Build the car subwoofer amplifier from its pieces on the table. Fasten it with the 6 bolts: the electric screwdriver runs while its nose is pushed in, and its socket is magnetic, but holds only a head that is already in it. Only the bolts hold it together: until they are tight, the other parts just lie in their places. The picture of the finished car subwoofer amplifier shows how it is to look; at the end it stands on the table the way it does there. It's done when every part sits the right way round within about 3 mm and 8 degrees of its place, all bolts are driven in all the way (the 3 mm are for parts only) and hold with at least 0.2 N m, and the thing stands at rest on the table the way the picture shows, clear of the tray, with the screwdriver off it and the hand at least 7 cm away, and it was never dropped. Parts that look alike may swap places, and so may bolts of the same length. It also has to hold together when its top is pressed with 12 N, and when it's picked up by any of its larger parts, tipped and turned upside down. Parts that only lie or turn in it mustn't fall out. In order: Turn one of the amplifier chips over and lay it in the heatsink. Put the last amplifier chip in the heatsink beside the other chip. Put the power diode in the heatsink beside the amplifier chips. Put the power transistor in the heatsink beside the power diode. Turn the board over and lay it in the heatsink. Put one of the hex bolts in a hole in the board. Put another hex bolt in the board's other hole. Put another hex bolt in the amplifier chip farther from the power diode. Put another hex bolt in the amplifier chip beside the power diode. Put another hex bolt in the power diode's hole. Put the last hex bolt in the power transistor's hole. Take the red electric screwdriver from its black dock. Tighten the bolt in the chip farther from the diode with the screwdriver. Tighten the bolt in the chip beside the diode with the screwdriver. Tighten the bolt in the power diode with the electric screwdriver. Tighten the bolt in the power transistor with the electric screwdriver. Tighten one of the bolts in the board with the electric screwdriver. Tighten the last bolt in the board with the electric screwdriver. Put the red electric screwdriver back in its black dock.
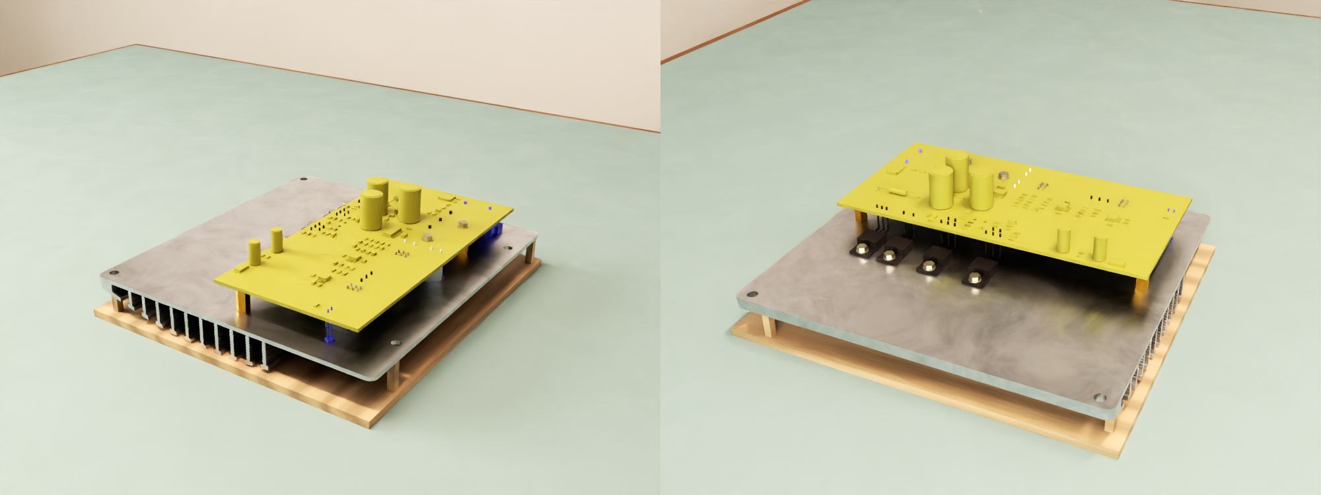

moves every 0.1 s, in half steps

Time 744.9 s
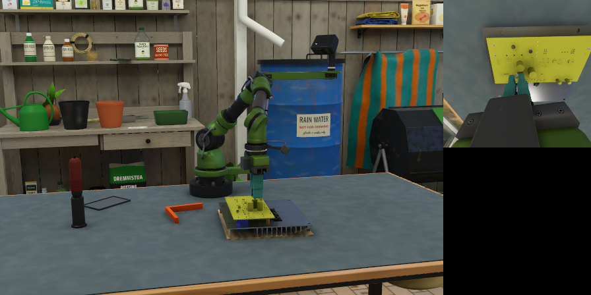C510 R525607612501600501473499596008e532525685

R585530471494520514500
R571536480496518513500
R552540484497514511500
R535538490499510507500
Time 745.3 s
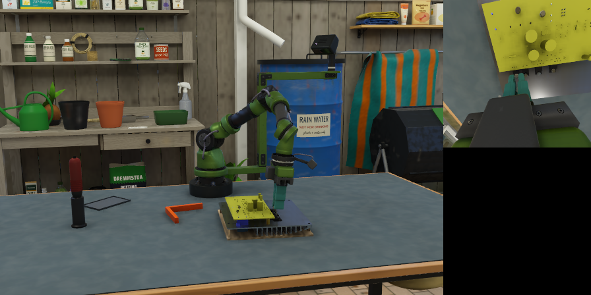C510 R542615607489599499487500599008e542538683

R520532494499506504500
R508522497500504503500
R503514500
hold
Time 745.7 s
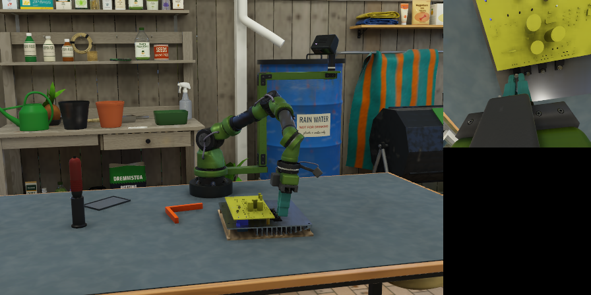C510 R544619607488599499490500599008e544542682

hold
hold
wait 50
R503502503499500499500
R503504506499500496500
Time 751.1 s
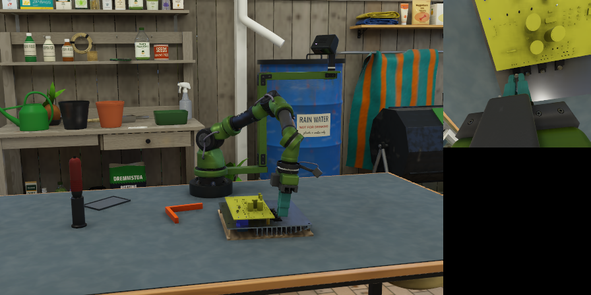C510 R544620607488599498490500599008e544542682

R501506504
R501508501501500496500
R501506501501500499500
R500504500
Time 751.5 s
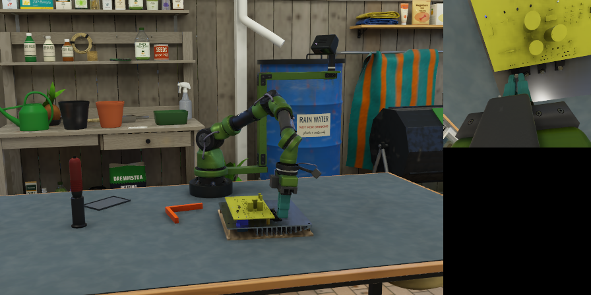C510 R544621607490600499490500599008e544542682

R500504500
hold
R500502500
hold
hold
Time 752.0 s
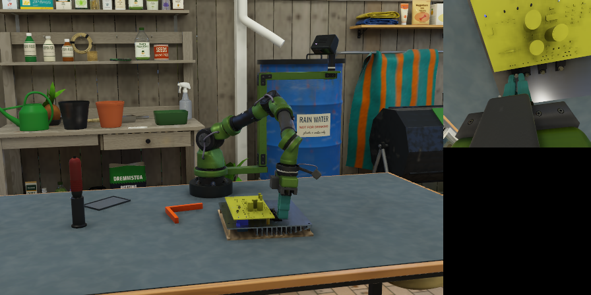C510 R544622607490600499490500599008e544542682

hold
hold
hold
hold
hold
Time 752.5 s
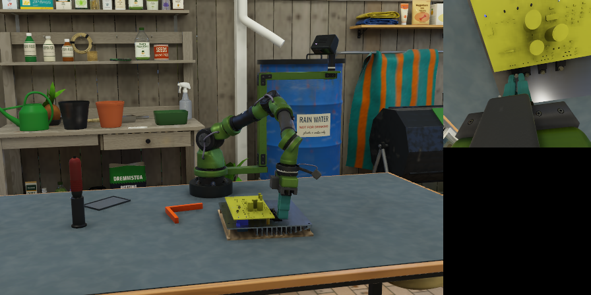C510 R544622607490600499490500599008e544542682

hold
hold
hold
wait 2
R500502500499500504500
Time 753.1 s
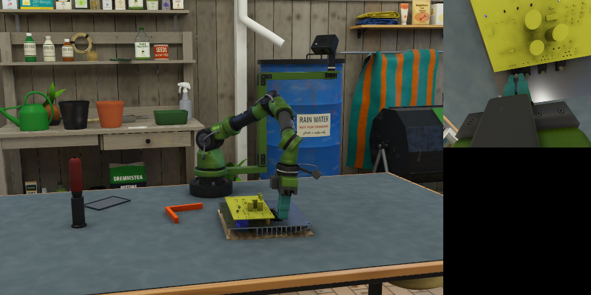C510 R544622607490600499490500599008e544542682

R501502499499500510500
R501502499500500517500
R501502499499500521500
R501500499497500523500
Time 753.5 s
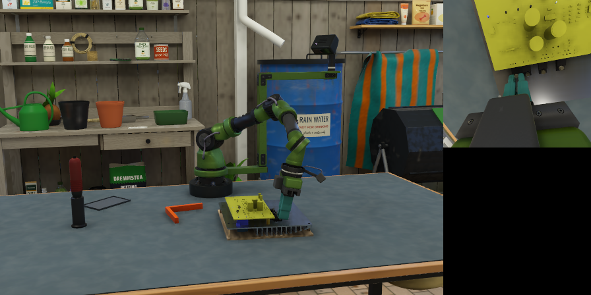C510 R544622607479598498490500599008e547546683

R503500500497500523500
R501502501497500523500
R501502501497500520500
R500500500497500514500
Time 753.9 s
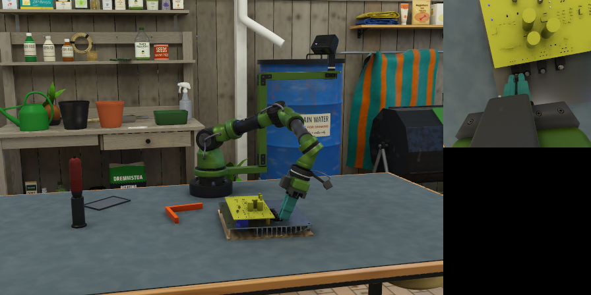C510 R545622607463593496490500599008e551552684

R500500500499500510500
R500500500
R500500500500498500514
R500500500500500500505
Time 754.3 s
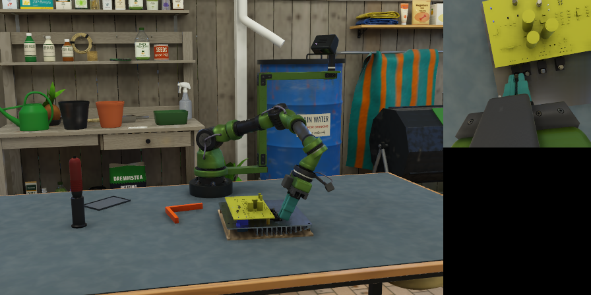C510 R544622607459591495489500599008e551553684

R500500500500500500500
hold
hold
hold
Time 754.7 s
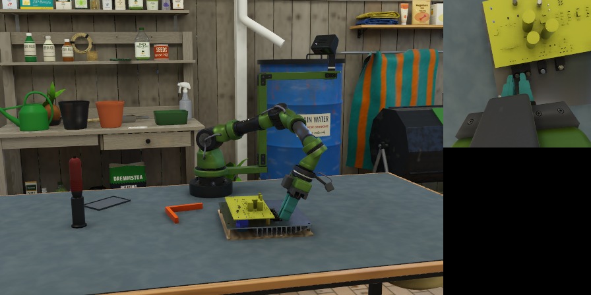C510 R544622607459591495489500599013e551553684

hold
hold
hold
hold
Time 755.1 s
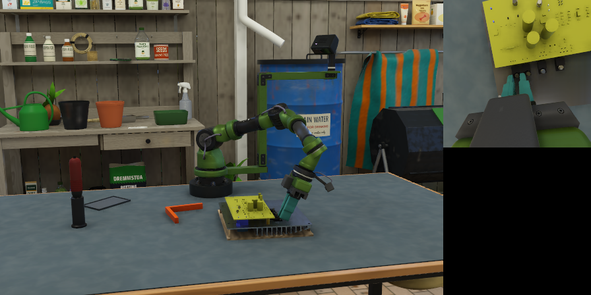C510 R544622607459591495489500599013e551553684

hold
hold
hold
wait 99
R500500500501500493500
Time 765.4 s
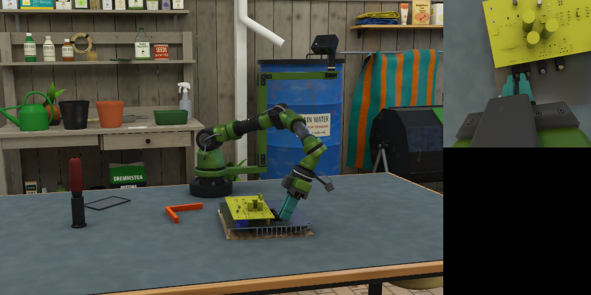C510 R544622607459591495489500599013e551553684

R500500500501500487500
R500500500503500480500e492482500
R501500499503500477500
R499498499501500479500
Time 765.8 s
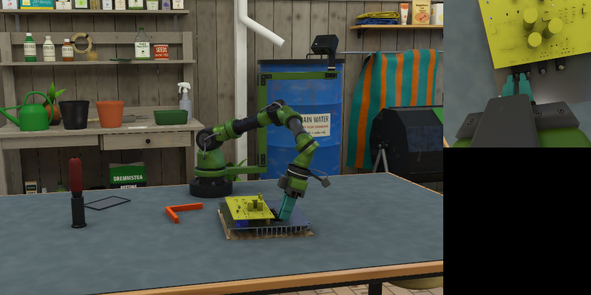C510 R545622607472596497489500599013e549549684

R500500500501500484500
R500500500500500492500
hold
hold
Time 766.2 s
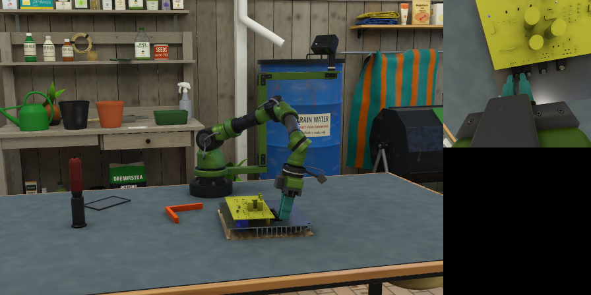C510 R545622607479598497489501599013e548547684

R501500501500500500496
hold
R500500500
R500500497500500500506
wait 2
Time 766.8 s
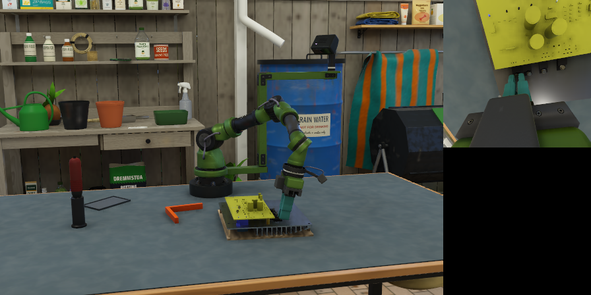C510 R545622607479598497489501599009e548547683

R500500497
hold
R500500500501500499504
R500500503
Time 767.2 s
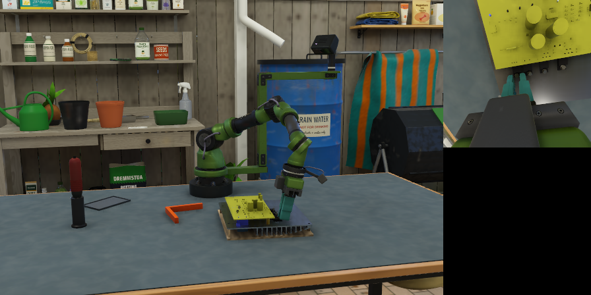C510 R545622607479598497489500599013e548547683

R499500504500500500500
hold
hold
hold
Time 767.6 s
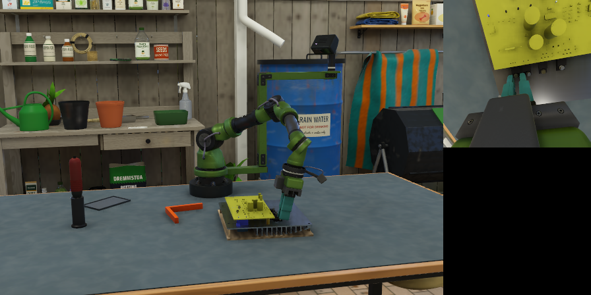C510 R544622607479598498489500599013e548546683

hold
hold
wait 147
R500498500
R499494501
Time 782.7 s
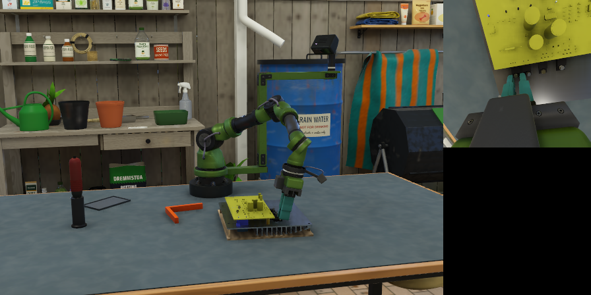C510 R544622607479598498489500599013e548546683

R499490504500500497500
R496488507501500493500
R494486511501500487500
R493488516503500483500
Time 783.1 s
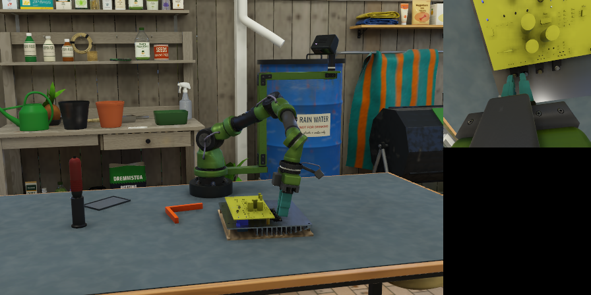C510 R544619609485599498489500599013e546542685

R493494518503500480500
R492500517501500482500
R492504514501500484500
R494504509501500490500
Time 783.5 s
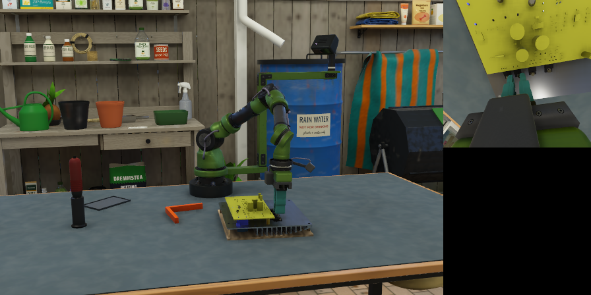C510 R542619612498600499489500599013e543536686

R499504504
hold
hold
hold
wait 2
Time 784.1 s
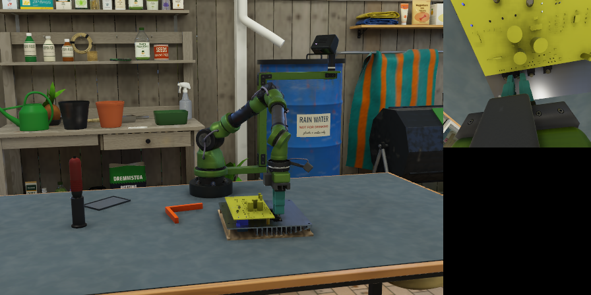C510 R542620613500600500489500599013e542535686

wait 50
R499502499
R500504497
R500506497
R500508500
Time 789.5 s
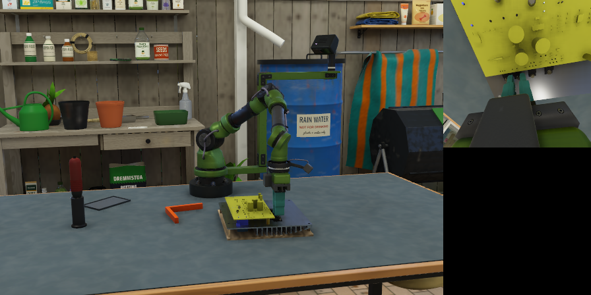C510 R542620612500600500489500599013e542536685

R499508501
hold
R500502500
R500502500500500500496
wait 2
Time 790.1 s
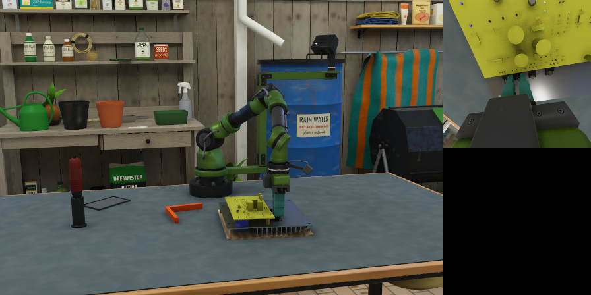C510 R542621612500600500489500599013e542536685

R500502500500500500506
R501502499
hold
R499504496
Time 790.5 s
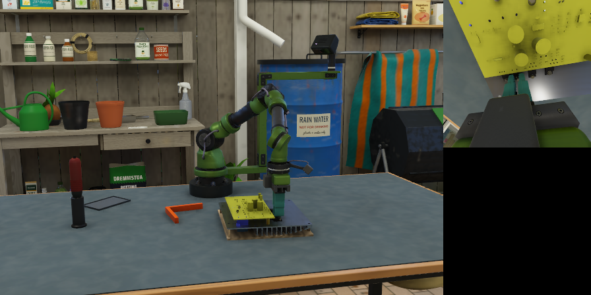C510 R542621612500600500489500599010e542536685

hold
R500504497500500500503
R500504500
R500504503
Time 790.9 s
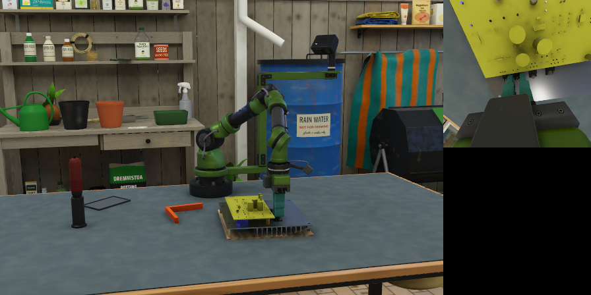C510 R542621612500600500489500599013e542536685

hold
hold
hold
hold
hold
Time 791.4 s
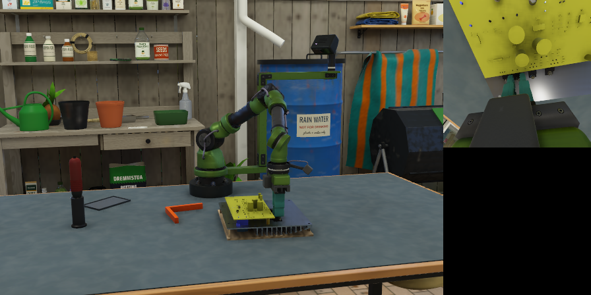C510 R542621612500600500489500599013e542536685

hold
hold
hold
hold
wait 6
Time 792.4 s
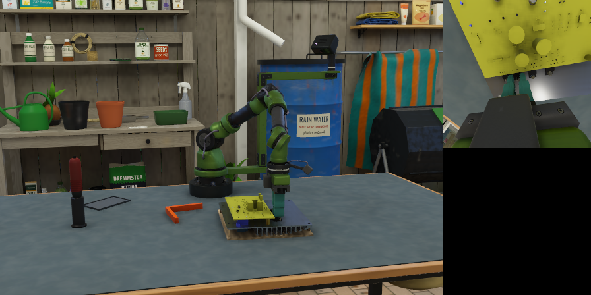C510 R542621612500600500489500599013e542536685

hold
hold
hold
hold
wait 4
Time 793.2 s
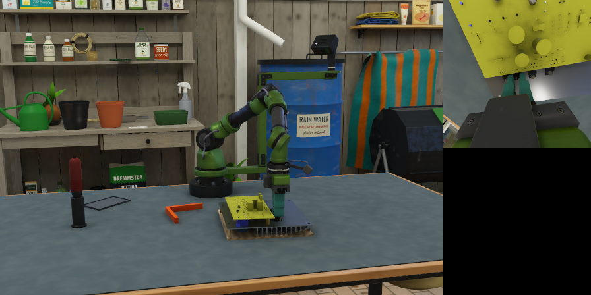C510 R542621612500600500489500599013e542536685

hold
hold
hold
hold
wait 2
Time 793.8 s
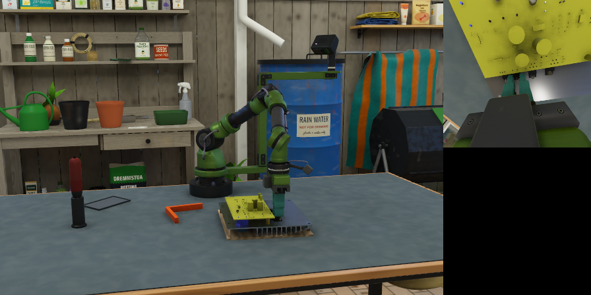C510 R542621612500600500489500599013e542536685

hold
hold
hold
hold
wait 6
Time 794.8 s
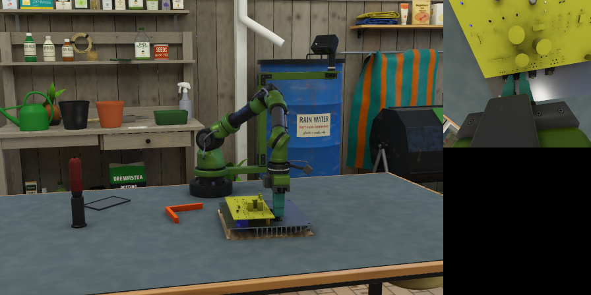C510 R542621612500600500489500599013e542536685

hold
hold
hold
hold
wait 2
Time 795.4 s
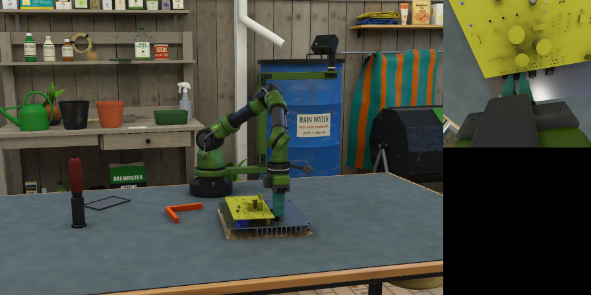C510 R542621612500600500489500599013e542536685

hold
hold
hold
hold
hold
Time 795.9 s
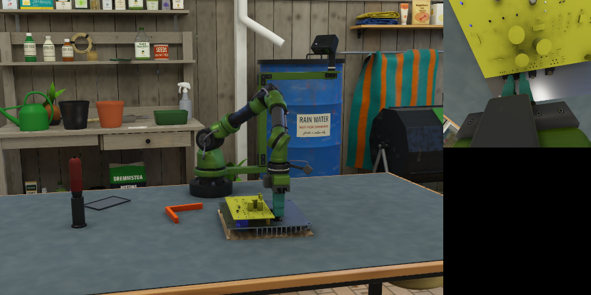C510 R542621612500600500489500599013e542536685

hold
hold
hold
hold
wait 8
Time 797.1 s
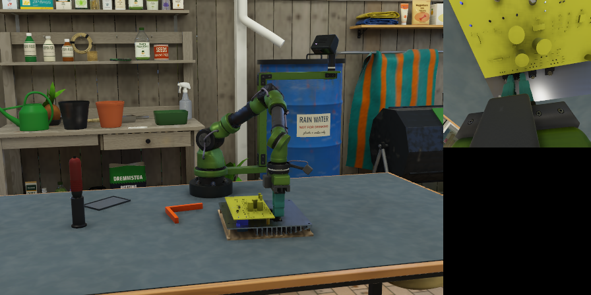C510 R542621612500600500489500599013e542536685

hold
hold
hold
hold
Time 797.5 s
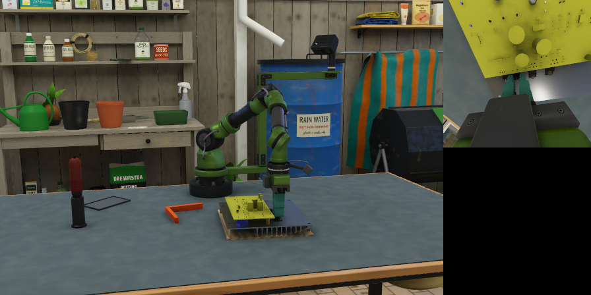C510 R542621612500600500489500599013e542536685

hold
hold
hold
hold
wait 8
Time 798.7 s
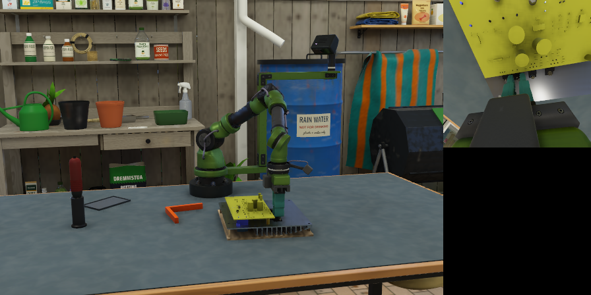C510 R542621612500600500489500599013e542536685

hold
hold
hold
hold
hold
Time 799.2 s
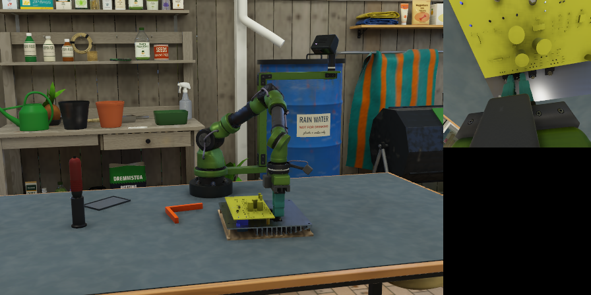C510 R542621612500600500489500599013e542536685

hold
hold
hold
hold
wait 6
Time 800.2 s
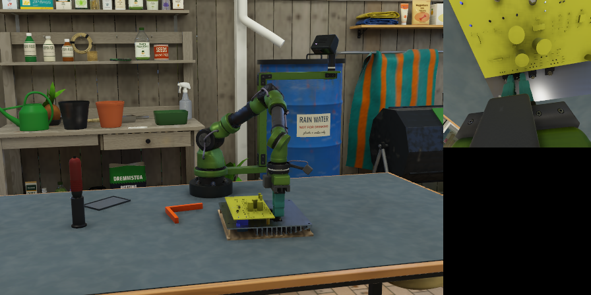C510 R542621612500600500489500599013e542536685

hold
hold
hold
hold
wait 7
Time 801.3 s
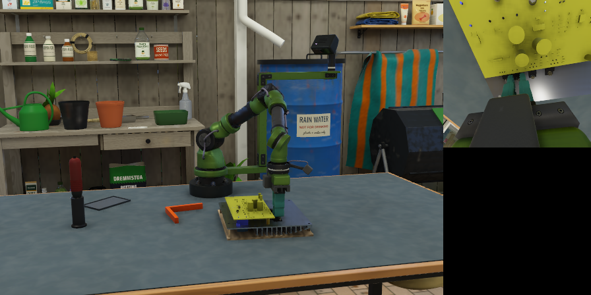C510 R542621612500600500489500599013e542536685

hold
hold
hold
hold
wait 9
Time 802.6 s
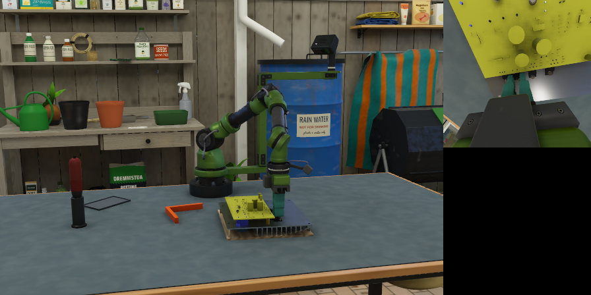C510 R542621612500600500489500599013e542536685

hold
hold
hold
hold
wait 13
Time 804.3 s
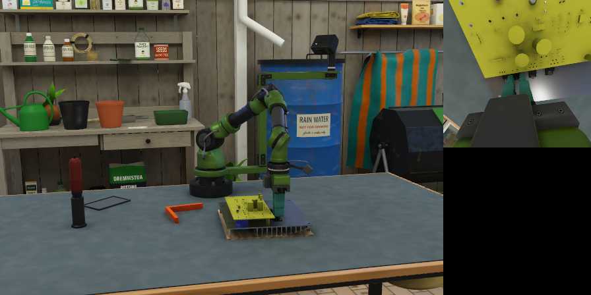C510 R542621612500600500489500599013e542536685

hold
hold
hold
hold
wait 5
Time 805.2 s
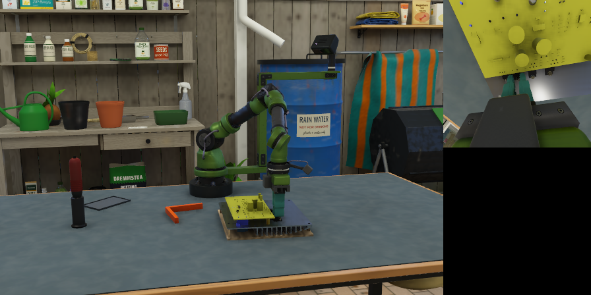C510 R542621612500600500489500599013e542536685

hold
hold
hold
hold
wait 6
